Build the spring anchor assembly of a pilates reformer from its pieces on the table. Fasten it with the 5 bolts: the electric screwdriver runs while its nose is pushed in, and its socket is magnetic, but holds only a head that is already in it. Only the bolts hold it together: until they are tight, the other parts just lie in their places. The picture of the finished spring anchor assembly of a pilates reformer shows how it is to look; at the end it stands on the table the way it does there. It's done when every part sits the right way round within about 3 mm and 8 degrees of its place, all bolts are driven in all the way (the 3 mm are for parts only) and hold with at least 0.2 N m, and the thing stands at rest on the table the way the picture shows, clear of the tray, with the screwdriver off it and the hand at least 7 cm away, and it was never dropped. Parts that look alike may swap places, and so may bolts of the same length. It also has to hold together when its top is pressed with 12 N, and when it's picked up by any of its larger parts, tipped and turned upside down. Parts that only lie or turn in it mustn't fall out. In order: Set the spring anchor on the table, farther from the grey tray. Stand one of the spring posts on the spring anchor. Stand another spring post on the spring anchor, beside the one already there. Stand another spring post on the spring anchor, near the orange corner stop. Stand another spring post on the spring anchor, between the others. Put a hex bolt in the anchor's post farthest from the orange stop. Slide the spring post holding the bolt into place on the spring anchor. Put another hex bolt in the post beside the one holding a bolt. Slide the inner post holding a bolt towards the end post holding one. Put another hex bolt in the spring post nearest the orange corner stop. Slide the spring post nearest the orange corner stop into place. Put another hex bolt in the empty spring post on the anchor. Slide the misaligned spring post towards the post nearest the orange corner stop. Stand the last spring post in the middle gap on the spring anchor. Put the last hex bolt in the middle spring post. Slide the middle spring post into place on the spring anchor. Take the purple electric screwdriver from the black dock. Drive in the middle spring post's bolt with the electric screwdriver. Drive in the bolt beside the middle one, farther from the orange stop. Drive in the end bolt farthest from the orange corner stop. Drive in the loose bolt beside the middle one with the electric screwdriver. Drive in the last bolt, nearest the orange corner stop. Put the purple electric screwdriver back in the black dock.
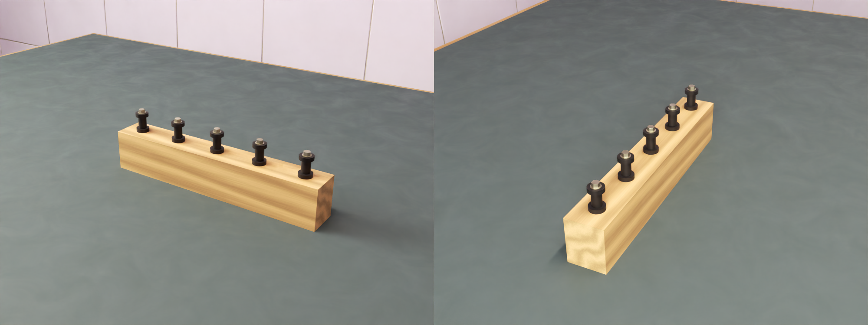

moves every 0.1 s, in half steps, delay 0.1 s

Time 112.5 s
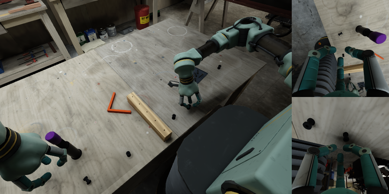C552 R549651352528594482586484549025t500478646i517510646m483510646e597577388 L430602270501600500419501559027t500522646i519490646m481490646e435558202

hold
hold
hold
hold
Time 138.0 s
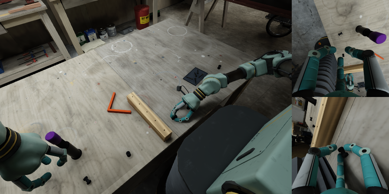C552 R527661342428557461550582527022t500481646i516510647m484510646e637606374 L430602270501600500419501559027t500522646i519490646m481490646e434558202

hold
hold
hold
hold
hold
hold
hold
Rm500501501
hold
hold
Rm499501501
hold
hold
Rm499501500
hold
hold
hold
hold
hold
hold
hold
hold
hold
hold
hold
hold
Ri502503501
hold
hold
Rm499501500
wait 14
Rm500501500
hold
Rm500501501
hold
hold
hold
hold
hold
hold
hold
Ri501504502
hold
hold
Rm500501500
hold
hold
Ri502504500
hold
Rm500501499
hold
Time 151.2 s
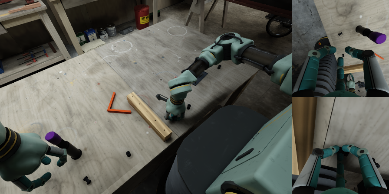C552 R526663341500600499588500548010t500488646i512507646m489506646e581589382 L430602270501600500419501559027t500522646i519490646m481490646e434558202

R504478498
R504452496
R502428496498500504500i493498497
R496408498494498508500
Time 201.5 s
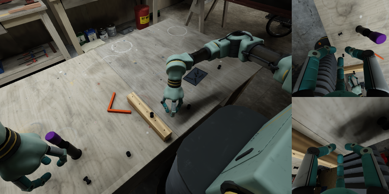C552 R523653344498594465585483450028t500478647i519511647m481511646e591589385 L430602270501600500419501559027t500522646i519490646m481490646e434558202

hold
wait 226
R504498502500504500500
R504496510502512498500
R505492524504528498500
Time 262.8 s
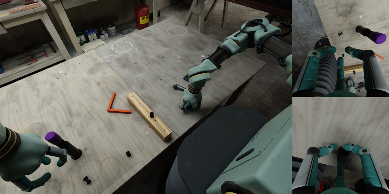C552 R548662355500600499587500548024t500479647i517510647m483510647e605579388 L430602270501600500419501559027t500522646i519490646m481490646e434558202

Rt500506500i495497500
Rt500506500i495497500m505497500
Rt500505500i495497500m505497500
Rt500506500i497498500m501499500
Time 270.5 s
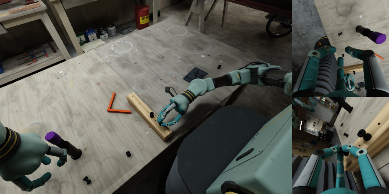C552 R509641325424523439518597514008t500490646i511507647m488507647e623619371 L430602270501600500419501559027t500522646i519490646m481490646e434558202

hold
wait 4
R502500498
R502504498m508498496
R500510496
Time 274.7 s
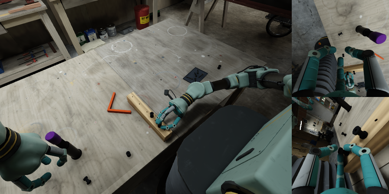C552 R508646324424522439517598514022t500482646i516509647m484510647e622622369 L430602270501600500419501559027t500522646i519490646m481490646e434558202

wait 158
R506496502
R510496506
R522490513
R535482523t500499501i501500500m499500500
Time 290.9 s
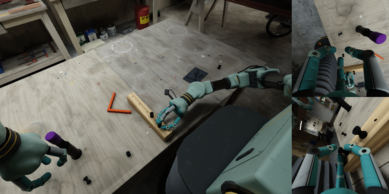C552 R509646325424522439517598514022t500481646i516510647m484510647e623622369 L430602270501600500419501559027t500522646i519490646m481490646e434558202

R549470536502500498500t500497501i503501500m497501500
R562456548504498496500
R576456561508498490500t500498500
R588462571511496482500i501501500e569408530
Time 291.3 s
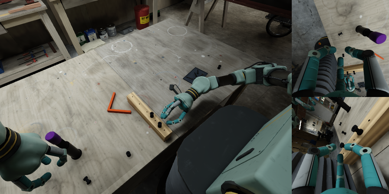C552 R518641331424525439519597516027t500479647i519510647m481511647e632616371 L430602270501600500419501559027t500522646i519490646m481490646e434558202

R601476579515496471500
R611490584519494463500
R615498588523494459500
R615500588525494457500
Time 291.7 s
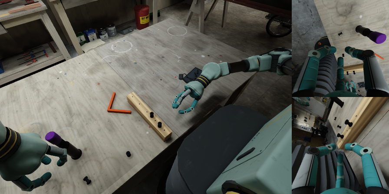C552 R533639344431542441534591525028t500478647i519511647m481511647e643600374 L430602270501600500419501559027t500522646i519490646m481490646e434557202

R613500588525494457500
R611502586524494455500
R613504584524494455500
R615504584524494455500
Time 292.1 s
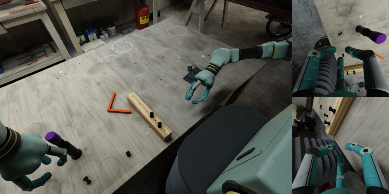C552 R551640357445563445552577537028t500478647i519511647m481511647e651587375 L430602270501600500419501559027t500522646i519490646m481490646e434557202

R617504584526494455500
R617504586524494455500
R615504586524494455500
R613506590524494453500
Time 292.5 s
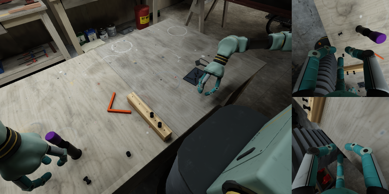C552 R567641368461579452565560546028t500478647i519511647m481511647e655581374 L430602270501600500419501559027t500522646i519490646m481490646e434557202

R611506592524492453500
R607508594524492453500
R605508592524492455500
R605510590524494455500
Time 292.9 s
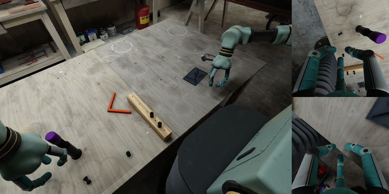C552 R586644384486592463576534555028t500478647i519511647m481511647e656576374 L430602270501600500419501559027t500522646i519490646m481490646e434557202

R607510588524494455500
R609508586524492453500
R609510584524492453500
R609514584524492455500
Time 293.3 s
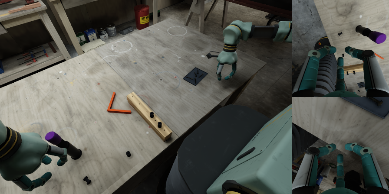C552 R603645398509596474579509560028t500478647i519511647m481511647e656574374 L430602270500600500419501559027t500522646i519490646m481490646e434557202

R599524575523494459500
R584532561519494465500
R559540542513494474500
R537540525509496484500
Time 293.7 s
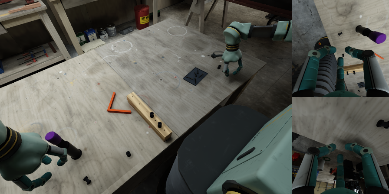C552 R618650409528595484577487562028t500478647i519511647m481511647e654574375 L430602270500600500419501559027t500522646i519490646m481490646e434557202

R520532511506498490500
hold
hold
hold
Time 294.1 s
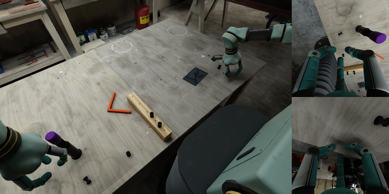C552 R620654410532594487576483563028t500478647i519511647m481511647e653576375 L430602271501600499419501559027t500522646i519490646m481490646e434557202

R500500498
hold
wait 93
R500498504500498502500
R498498514500494506500
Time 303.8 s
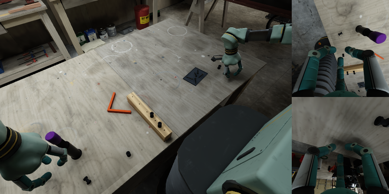C552 R620654410532594487576482563028t500478647i519511647m481511647e653576376 L430602270500600499419501559027t500522646i519490646m481490646e434557202

R495498532500486514500
R492498554503478524500
R487498575503470532500
R481498587505466536500
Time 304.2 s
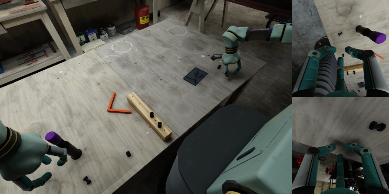C552 R619654416526596489572488568028t500478647i519511647m481511647e653576376 L430602270501600500419501559027t500522646i519490646m481490646e434557202

R477498593507462538500
R477502591509464538500
R481510579511468532500t500503499i496498498m504498498
R486522559509476524500t500506498i492496497m508496497
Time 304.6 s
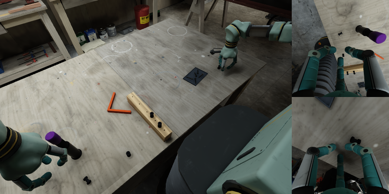C552 R616655428511599495561498579028t500478647i519511647m481511647e651577377 L430602271500600500419501559027t500522646i519490646m481490646e434557202

R491530536507484516500t500509497i489494495m512494495
R497536518t500507497i491495496m509495496
R500534506t500496501i504502502m495503502
R502526500t500494503m492504504
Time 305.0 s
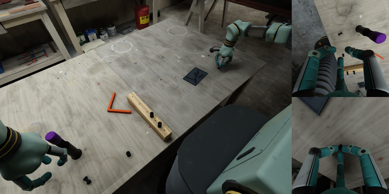C552 R614660436500600499552501585007t500487644i509505642m491505642e647580378 L430602271500600499419501559027t500522646i519490646m481490646e434557202

R502516498i508504504m490505505
R502516498t500498501m491507506
hold
R502500498m499502501
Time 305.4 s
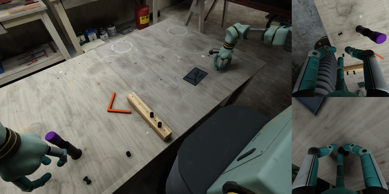C552 R614663436500600499552501585023t500480647i517509646m483509646e647581378 L430602270501600500419501559027t500522646i519490646m481490646e434557202

hold
Ri501501500
hold
hold
hold
Rm499503501
hold
hold
Rm499504501
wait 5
Ri500500501
Rt500505500i496498500m504499500
Rm504498500
Rt500505500i496497500
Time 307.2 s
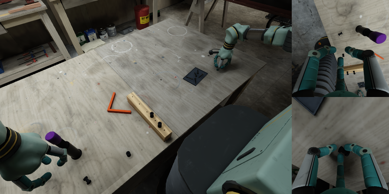C552 R614662436500600499552501585021t500483647i516510647m484510647e647581378 L430602270501600500419501559027t500522646i519490646m481490646e434557202

Rt500505500i496497500m504497500
Rt500505500i496498500m504497500
Rt500505500i496498500m504498500
Rt500505500i499500500m501500500
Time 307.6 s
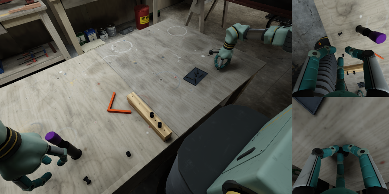C552 R614662436500600499552500585012t500488647i513507647m487507647e647581378 L430602270501600500419501559027t500522646i519490646m481490646e434557202

Rt500502499i496498498m504498498
Rt500503497i494496496m506496496
Ri493496496
Ri494497497
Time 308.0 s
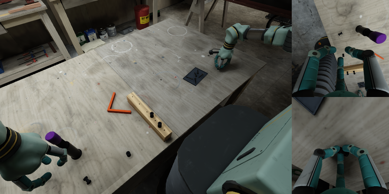C552 R614663436500600499552501585009t500490647i512507647m488507646e647581378 L430602270501600500419501559027t500522646i519490646m481490646e434557202

Rm505498498
Rt500503499
Ri495497498
hold
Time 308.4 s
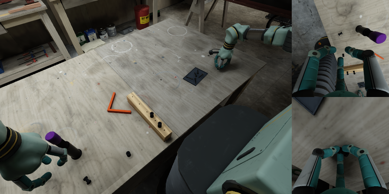C552 R614663436500600499552501585009t500490646i512507646m488506646e647582378 L430602270501600499419501559027t500522646i519490646m481490646e434557202

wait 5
Rm506499498
hold
R502498496
R502492498
R502480498
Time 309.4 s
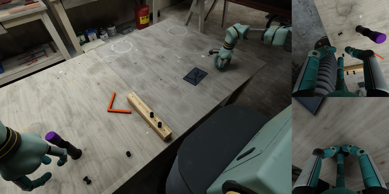C552 R614663436500600499552501585009t500490646i512507646m488507646e647581378 L430602270501600500419501559027t500522646i519490646m481490646e434557202

R500456498
R496430496
R484412491498502504500i494498497
R465412479494502508500
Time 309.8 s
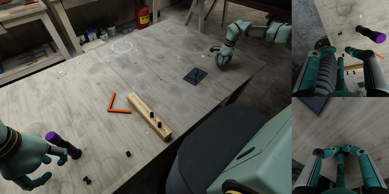C552 R613655436500600499552501585009t500490646i512506646m489507646e649578378 L430602271500600499419501559027t500522646i519490646m481490646e434557202

R437428462486504514500m505497498e496472506
R412450449483506521500
R394466438477508525500i494498497
R384474432475510527500
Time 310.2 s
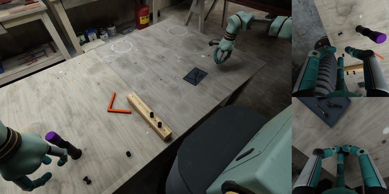C552 R602646430490599492554512583009t500490646i512507646m488507647e649575378 L430602270501600499419501559027t500522646i519490646m481490646e434559202

R377478426473510529500m506498497
R373482422473510529500
R369486422473510529500
R369488424473510529500
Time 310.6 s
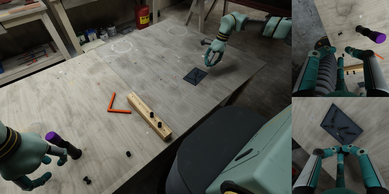C552 R585643420477596481555529578009t500490646i512507646m488507646e646576379 L430602271500600500419501559027t500522646i519490646m481490646e434559202

R369490428471510529500
R370488430471510529500
R372484430471508529500
R371480428471508527500
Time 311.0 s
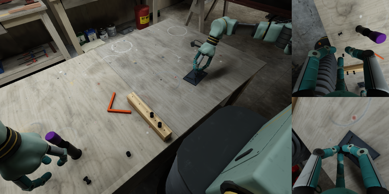C552 R564642410462587469553548570009t500490646i512507646m488507646e640580381 L430602270501600499419501559027t500522646i519490646m481490646e434559202

R369482424471508527500
R369484424471508527500
R371486428469508527500
R376488430469508527500
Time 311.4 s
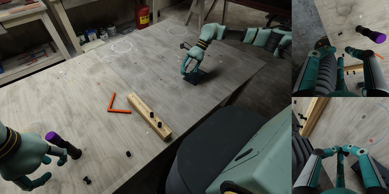C552 R544639399449576459548564559009t500490646i512507646m488507646e633586383 L430602270501600500419501559027t500522646i519490646m481490646e434559202

R376490430469508527500
R373490428469508527500t500502499
R371490426469506527500
R371488424469506525500
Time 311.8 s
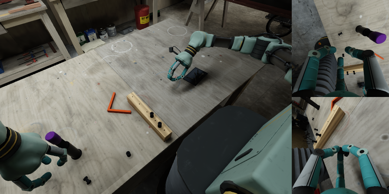C552 R524637388438560450540579546009t500490646i512507646m488507646e623594383 L430602270501600500419501559027t500522646i519490646m481490646e434559202

R371488424469506525500
R371488426469506525500
R371490426469506525500
R373496428469504525500
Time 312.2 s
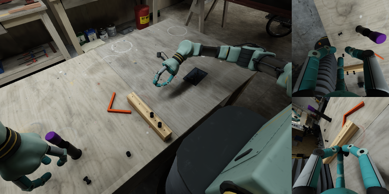C552 R501635376429541442529591529009t500490646i512507646m488507646e607606381 L430602270501600500419501559027t500522646i519490646m481490646e434559202

R380506436473504523500
R392516444477504519500e396550452
R416528455484502513500
R439534464490502508500
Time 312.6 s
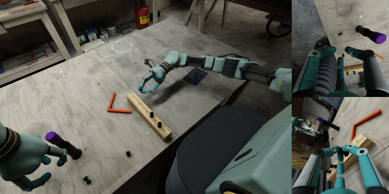C552 R483637367425525439519597516009t500490646i512507646m488507646e592614375 L430602270501600500419501559027t500522646i519490646m481490646e434558202

R465534475
R481526483
hold
hold
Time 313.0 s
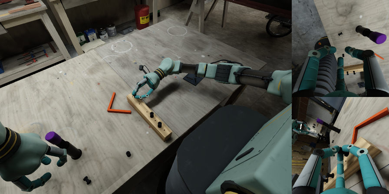C552 R478641364424522439517597514009t500490646i512507646m488507646e587616371 L430602270501600500419501559027t500522646i519490646m481490646e434558202

hold
R502498498
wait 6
Ri494498498
hold
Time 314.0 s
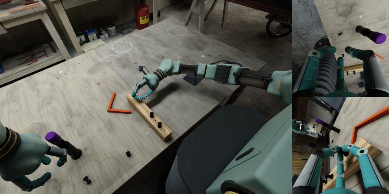C552 R478642364424522439517597514009t500490646i512507646m488507646e586617371 L430602270501600500419501559027t500522646i519490646m481490646e434558202

hold
Ri494498497
hold
hold
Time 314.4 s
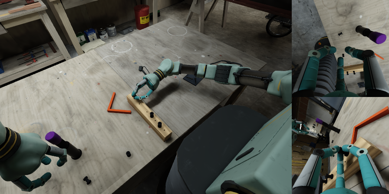C552 R478642364424522439517597514009t500490646i512507647m488507646e586617371 L430602270501600500419501559027t500522646i519490646m481490646e434558202

hold
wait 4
Rm506499497
hold
hold
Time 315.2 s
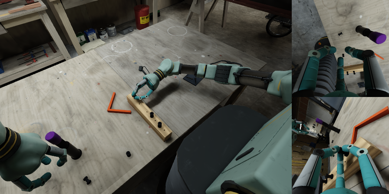C552 R478642364424522439517597514009t500490646i512507646m489507646e586617371 L430602270501600500419501559027t500522646i519490646m481490646e434558202

hold
hold
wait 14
Rm506498497
hold
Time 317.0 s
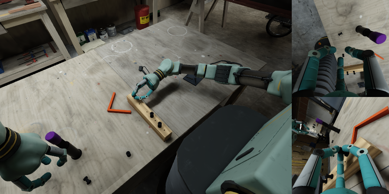C552 R478642364424522439517597514009t500490646i512507646m489507646e586617371 L430602270501600500419501559027t500522646i519490646m481490646e434558202

hold
hold
Rm505498498
hold
Ri493499497
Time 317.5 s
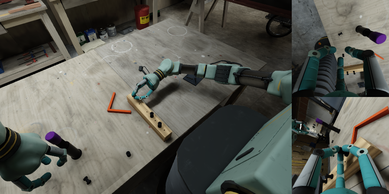C552 R478642364424522439517597514009t500490646i512507646m488507646e586617371 L430602270501600500419501559027t500522646i519490646m481490646e434558202

hold
R502500500
R502504498i494498497m506498497
R500512498
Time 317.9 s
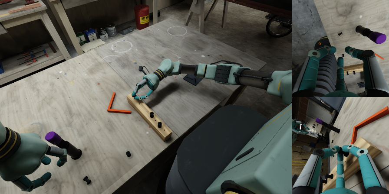C552 R478642364424522439517597514009t500490646i511507646m488507646e586617371 L430602270501600500419501559027t500522646i519490646m481490646e434558202

R498516498
R498518500
R498514500
R500508498
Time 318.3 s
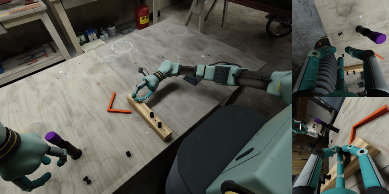C552 R477645364424522439517597514009t500490646i511507646m488507646e585618370 L430602270501600500419501559027t500522646i519490646m481490646e434558202

R502504498
R504500498
Rm506499498
hold
